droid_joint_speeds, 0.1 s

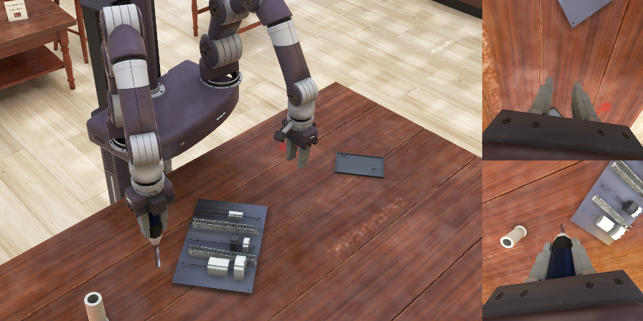R joints 38 9 18 107 0 46 -19, 334 -401 218, 0 0 -100, 32 95 0, 33. L joints -17 17 28 100 0 35 92, 411 83 136, 0 0 -100, -97 25 0, 34. Torso joints 660. Base. Camera 1072 -1061 1218, -46 62 -64, 80 60 1

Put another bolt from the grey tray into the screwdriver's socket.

[0.00, 0.00, 0.00, 0.00, 0.00, 0.00, 0.00, 1.00, 0.00, 0.00, 0.00, 0.00, 0.00, 0.00, 0.00, 0.64, 0.000, 0.000, 0.000, -0.24]
